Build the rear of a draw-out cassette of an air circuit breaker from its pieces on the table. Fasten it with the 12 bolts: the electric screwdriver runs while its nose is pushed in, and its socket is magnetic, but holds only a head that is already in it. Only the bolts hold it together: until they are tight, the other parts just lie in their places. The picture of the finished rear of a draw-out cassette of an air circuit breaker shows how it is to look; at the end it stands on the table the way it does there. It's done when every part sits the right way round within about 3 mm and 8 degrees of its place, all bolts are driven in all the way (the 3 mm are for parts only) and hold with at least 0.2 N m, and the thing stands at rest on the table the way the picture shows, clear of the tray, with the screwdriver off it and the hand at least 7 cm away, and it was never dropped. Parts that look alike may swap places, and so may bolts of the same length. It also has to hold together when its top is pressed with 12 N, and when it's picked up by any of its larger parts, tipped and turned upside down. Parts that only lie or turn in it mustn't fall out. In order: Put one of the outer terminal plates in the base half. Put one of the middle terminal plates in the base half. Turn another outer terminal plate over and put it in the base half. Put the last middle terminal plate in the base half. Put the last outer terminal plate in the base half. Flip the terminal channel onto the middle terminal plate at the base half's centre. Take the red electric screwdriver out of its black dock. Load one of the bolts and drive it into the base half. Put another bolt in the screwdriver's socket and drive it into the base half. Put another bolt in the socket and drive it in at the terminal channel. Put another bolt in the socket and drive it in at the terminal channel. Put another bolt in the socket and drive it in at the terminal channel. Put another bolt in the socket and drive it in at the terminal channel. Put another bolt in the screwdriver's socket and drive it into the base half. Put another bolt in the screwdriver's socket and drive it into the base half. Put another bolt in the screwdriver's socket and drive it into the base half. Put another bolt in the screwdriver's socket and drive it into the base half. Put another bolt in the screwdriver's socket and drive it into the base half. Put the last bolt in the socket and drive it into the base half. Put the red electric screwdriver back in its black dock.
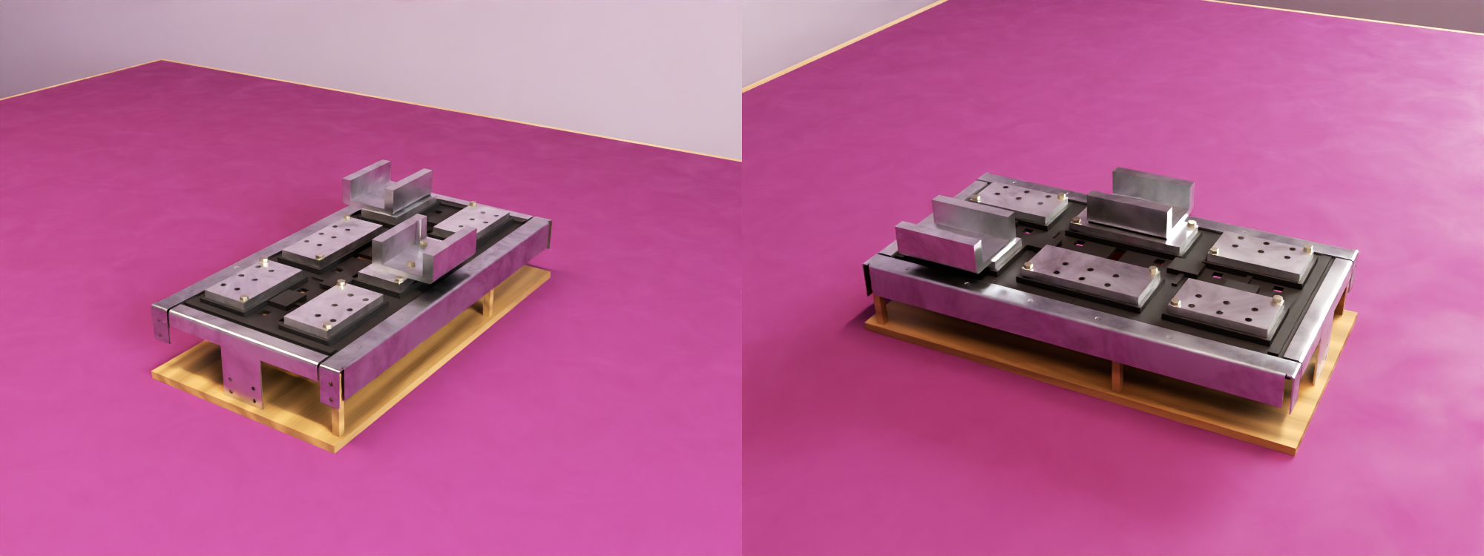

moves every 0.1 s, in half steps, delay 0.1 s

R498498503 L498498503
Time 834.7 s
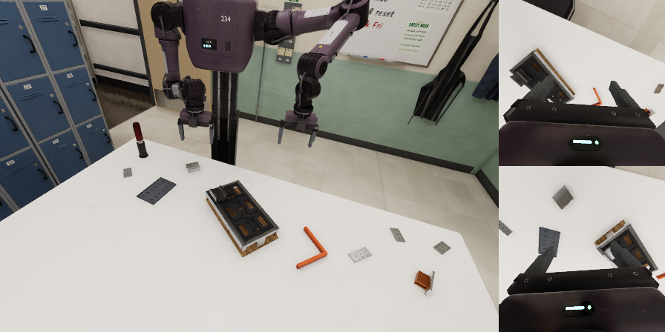C537 R456629453500600500600500492110e415604528 L555617442499600500600500492110e593508492

hold
R499500502
hold
L499498502
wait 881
R498498503500500500460
R496498499495496507460
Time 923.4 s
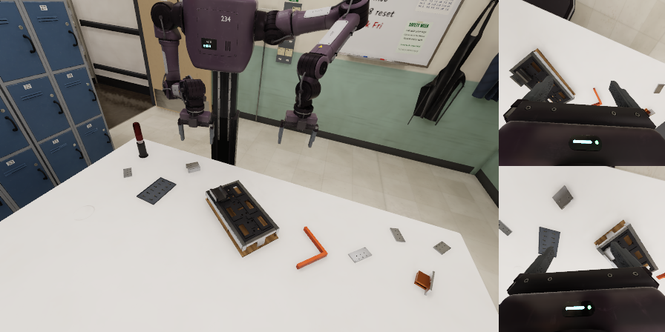C537 R456629452500600500600500492110e415604528 L555617441499600500600501492110e592508492

R493500493488490514460
R489500488484484520500
R486498485481480528460
R476506481476478535463
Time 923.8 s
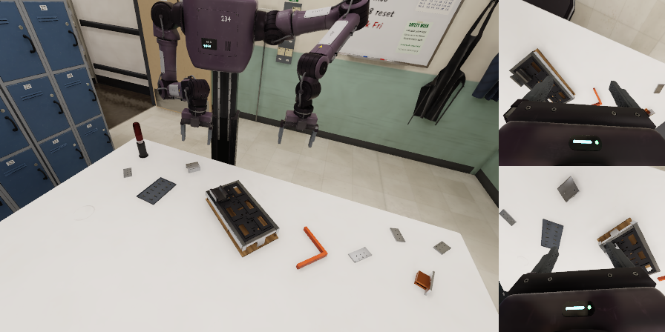C537 R455629451490599492600510499086e409603524 L555617441499600500600501492110e592508492

R466514479473476540500
R448524477473474542500
R432534475475472541500
R419542476480474537500
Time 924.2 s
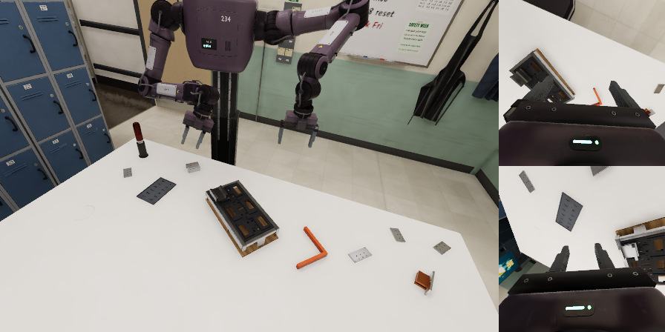C537 R448633446464588469590541512049e391597510 L555617441499600500600501492110e593508492

R413544479484478530500
R410544482489482524500
R411544488495486518500
R412544493500488514500
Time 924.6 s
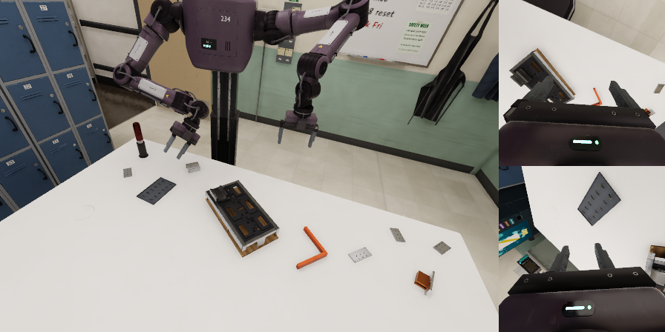C537 R429642440451572451574564520049e374583500 L555617441500600500600500492110e593508492

R411542495503490509500
R411542500505492506500
R409544506509494504500
R410544511512496501500
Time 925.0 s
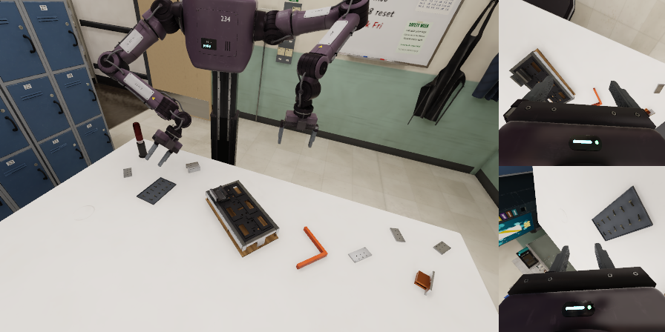C537 R409652439449568448566570526049e364573499 L555617441499600500600501492110e593508492

R411544517513496499500
R414544523515498496500
R415546529518502491500
R417548536522504486500e474484538
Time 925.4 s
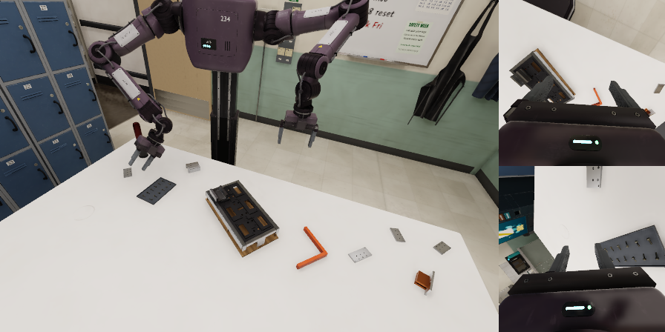C537 R389663442450574454566566535049e356565503 L555617441500600500600500492110e593508492

R420546542525504481500
R429546551530508474500
R439548558533510467500
R461538558532510461500
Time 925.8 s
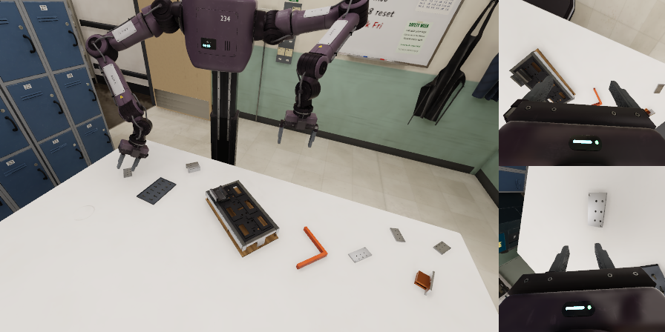C537 R372674451461588472576548544049e351562512 L555617442500600500600500492110e593508492

R480526554528510459500
R497512544523510463500
R509502530517508468500
R511500520511504476500
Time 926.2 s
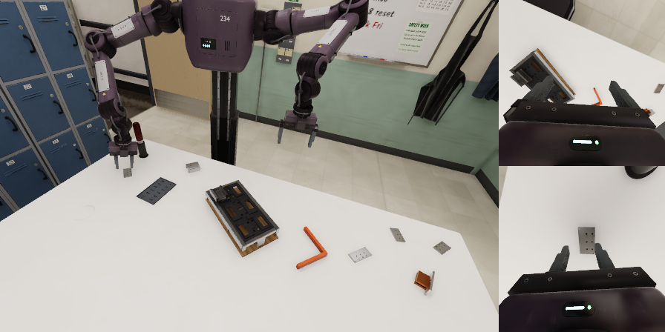C537 R366680463488599494589514544049e348558515 L554617441500600500600500492110e593508492

R507500515507502486500
hold
R502498501501500498500
R502498501
